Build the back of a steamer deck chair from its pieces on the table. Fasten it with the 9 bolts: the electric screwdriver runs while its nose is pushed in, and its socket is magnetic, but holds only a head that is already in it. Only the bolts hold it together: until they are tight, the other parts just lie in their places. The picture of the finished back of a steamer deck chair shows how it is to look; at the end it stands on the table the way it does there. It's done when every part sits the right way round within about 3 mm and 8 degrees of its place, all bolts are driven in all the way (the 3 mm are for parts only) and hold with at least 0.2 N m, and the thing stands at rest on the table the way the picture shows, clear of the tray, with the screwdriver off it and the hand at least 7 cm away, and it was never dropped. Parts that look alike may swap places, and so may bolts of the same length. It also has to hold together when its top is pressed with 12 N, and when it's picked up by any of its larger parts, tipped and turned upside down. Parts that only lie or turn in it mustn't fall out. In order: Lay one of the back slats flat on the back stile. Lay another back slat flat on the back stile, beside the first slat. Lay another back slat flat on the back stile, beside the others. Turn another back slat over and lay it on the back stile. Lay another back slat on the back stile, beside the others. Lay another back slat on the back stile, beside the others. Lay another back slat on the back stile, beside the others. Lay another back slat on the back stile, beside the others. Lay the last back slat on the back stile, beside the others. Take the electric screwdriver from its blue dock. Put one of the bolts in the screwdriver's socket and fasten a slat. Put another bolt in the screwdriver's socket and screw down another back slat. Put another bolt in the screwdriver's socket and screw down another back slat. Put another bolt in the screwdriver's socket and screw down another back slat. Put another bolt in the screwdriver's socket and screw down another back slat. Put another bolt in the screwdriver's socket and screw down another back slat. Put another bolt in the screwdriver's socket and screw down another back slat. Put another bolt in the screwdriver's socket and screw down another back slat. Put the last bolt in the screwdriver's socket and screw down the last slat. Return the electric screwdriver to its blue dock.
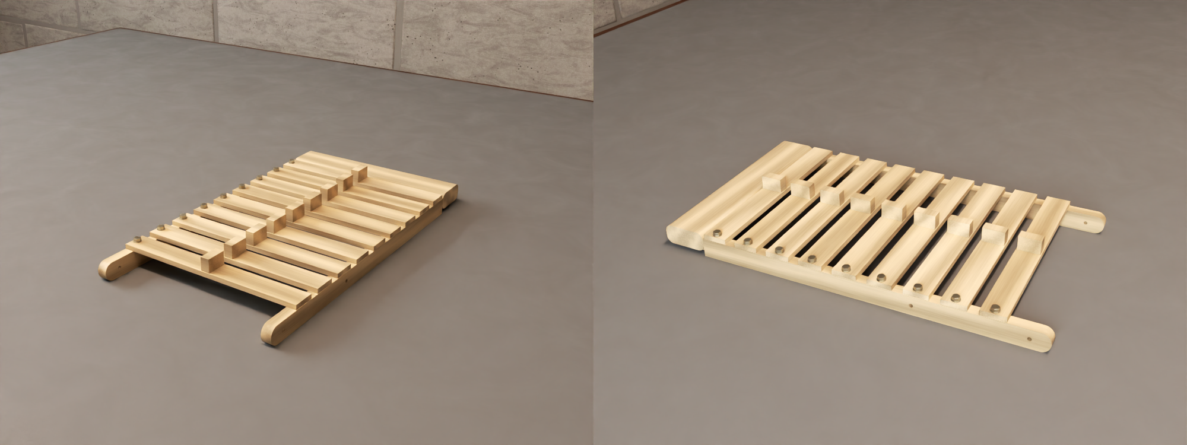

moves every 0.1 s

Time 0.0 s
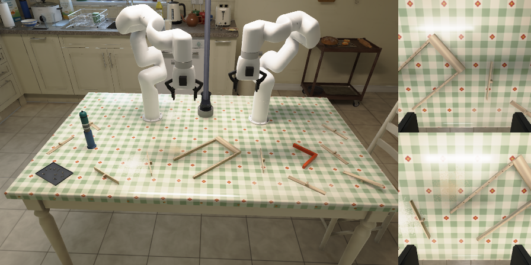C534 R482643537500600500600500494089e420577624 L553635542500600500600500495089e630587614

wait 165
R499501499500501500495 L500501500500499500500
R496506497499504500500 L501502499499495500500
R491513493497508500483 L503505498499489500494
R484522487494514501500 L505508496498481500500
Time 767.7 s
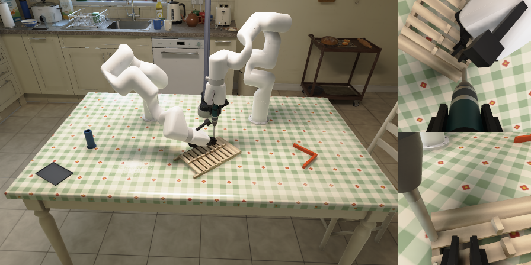C534 R518708544579549537542500409011e409606564 L520671554500600499405500532034e594578625

L498501499
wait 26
L500502500
hold
L500503500
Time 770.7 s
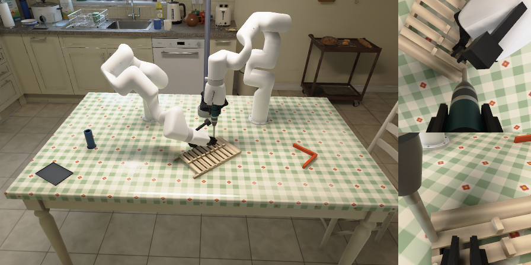C534 R518708544579549537542500409011e409606564 L519671554501600500405501532034e594578624

hold
L500503500
L500503500
hold
L500503500
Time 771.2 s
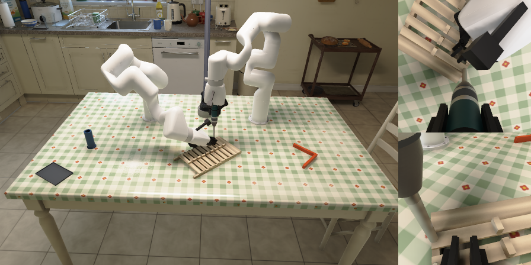C534 R518708544579549537542500409011e409606564 L519671554501600500405501532034e593578624

hold
L500503500
L500503500
hold
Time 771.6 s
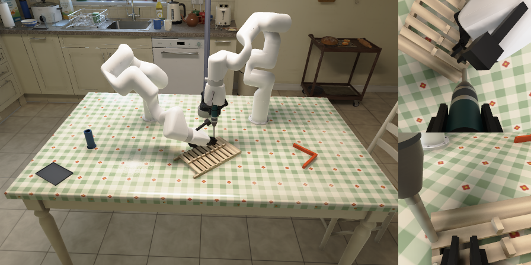C534 R518708544579549537542500409011e409606564 L519671554501600500405501532034e593578624

L500504500
hold
hold
hold
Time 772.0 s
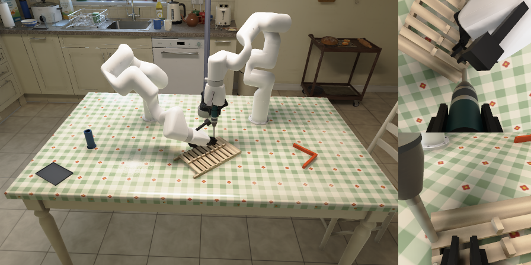C534 R518708544579549537542500409011e409606564 L519672554501600500405501532034e593578624

hold
hold
hold
hold
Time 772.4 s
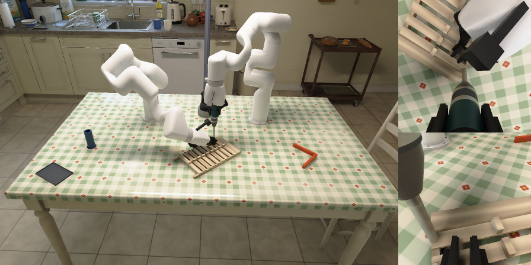C534 R518708544579549537542500409011e409606564 L519672554501600500405501532034e593578624

L500503500
hold
L500504500
hold
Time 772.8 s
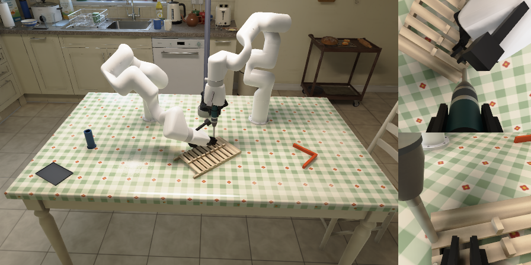C534 R518708544579549537542500409011e409606564 L519672554501600500405501532034e593578624

hold
hold
hold
hold
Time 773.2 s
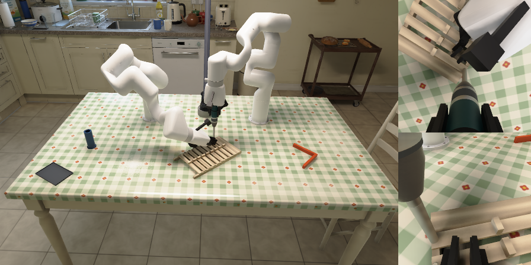C534 R518708544579549537542500409011e409606564 L519672554501600500405501532034e593578624

hold
hold
hold
hold
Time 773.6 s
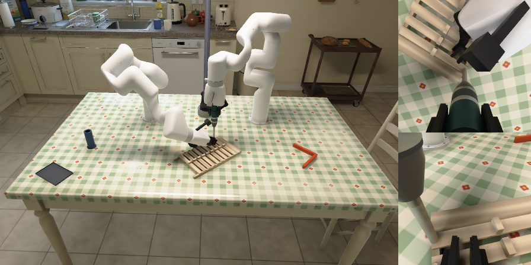C534 R518708544579549537542500409011e409606564 L519672554501600500405501532034e593578624

L500503500
hold
hold
L500503500
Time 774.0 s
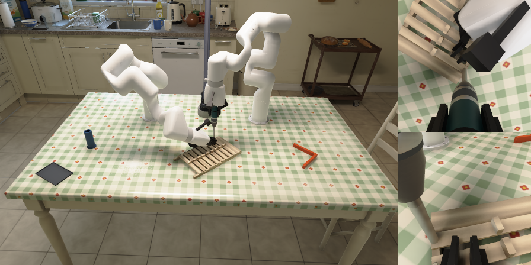C534 R518708544579549537542500409011e409606564 L519672554501600500405501532034e593578624

hold
hold
L500503500
hold
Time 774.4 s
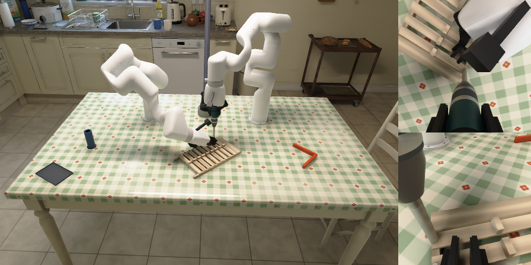C534 R518708544579549537542500409011e409606564 L519672554501600500405501532034e593578623

hold
hold
hold
hold
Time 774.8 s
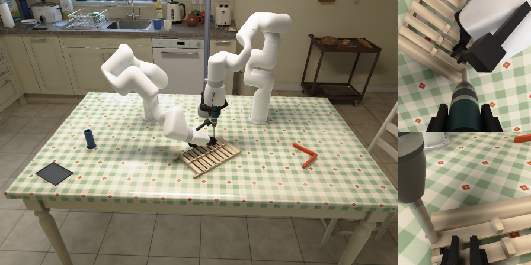C534 R518708544579549537542500409011e409606564 L519672554501600500405501532034e593578623

hold
L500499500
L500496500
L500494500
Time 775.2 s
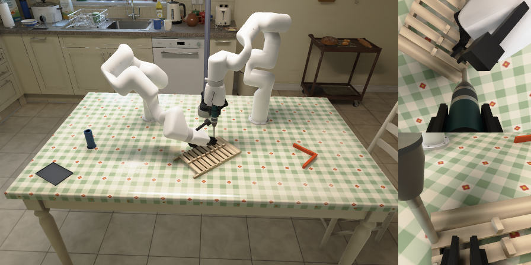C534 R518708544579549537542500409011e409606564 L519672554500600500405501532034e593578624

L500492500
L499489500
L499489499
L500490500
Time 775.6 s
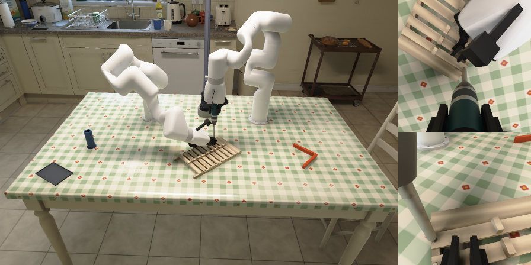C534 R518708544579549537542500409011e409606564 L519669554500600500405500532034e594578625

L500488499
R499500501 L499487499
R499496501 L500488500
R498490500 L500491500
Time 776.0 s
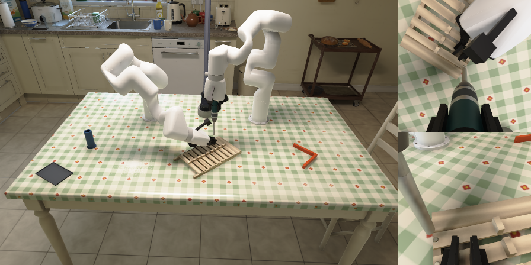C534 R518708544579550537542500409011e409605564 L519664554500600500405500532034e595578626

R498485498 L500494500
R497490498
R499495500 L500499500
hold
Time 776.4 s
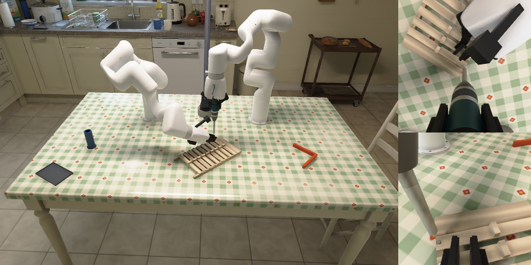C534 R517704544579550536542500409011e409602567 L519663554500600500405500532034e595578627

hold
Re485513494
hold
hold
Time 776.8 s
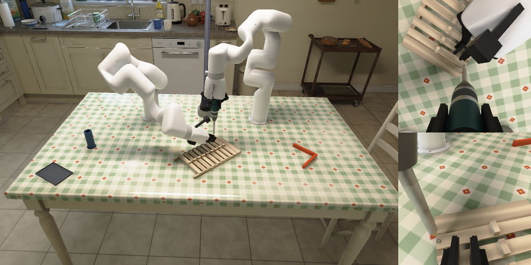C534 R517704543579550536542500409011e405605566 L519663554500600500405500532034e595578627

hold
hold
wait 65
R499499499 L500498500
R494496497 L500495500
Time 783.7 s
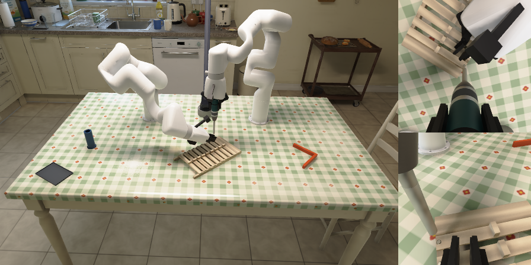C534 R517703544579550537542500409011e405605566 L519663554500600500405500532034e595578627

R487493494499500501500 L500491500
R477489489498502504500 L501486500
R469485485497504509500 L501481500
R460485479494508516500 L500477499
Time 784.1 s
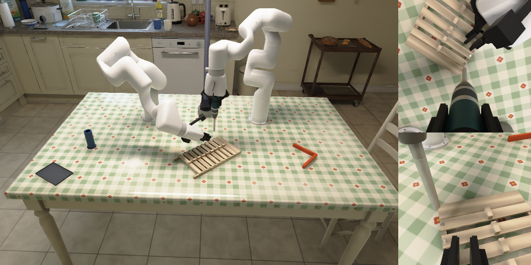C534 R508699539576556532539500408011e404597575 L520658554500600499405500532034e596579628

R457488479492510522500 L500478499
R453490475491513527500 L500479499500498500500
R453492475492514530500 L498482498500495500500
R454493477493514530500 L496489497500492500500
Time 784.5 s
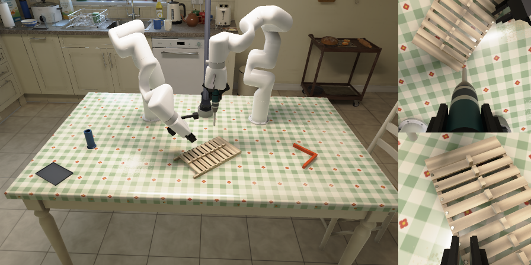C534 R488694530554583513522501402011e421580598 L519649554500600499404500529034e596579629

R453491477495516531505 L495495496500490500500
R457490481498519527500 L495499495500488500500
R463488486499522522500 L495500493500486500500
R471489493501527515500 L494499492500486500500
